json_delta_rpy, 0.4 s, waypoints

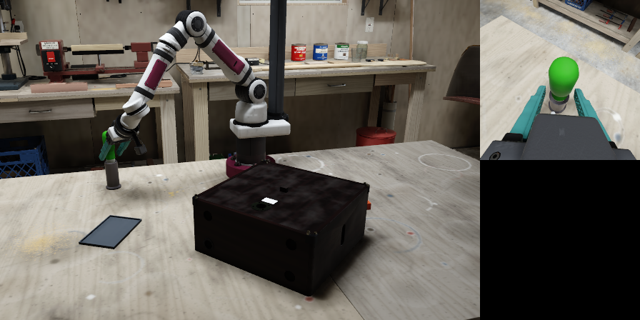R 7 -454 114, -61 -35 -71, -50 86 0, 48. Camera 1333 -389 553, -91 24 -34, 26 97 0

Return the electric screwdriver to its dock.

{"arm": {"position": {"x": 25.9, "y": 14.8, "z": 20.0}, "rotation": {"roll": 0.1, "pitch": 0.0, "yaw": -0.1}}}
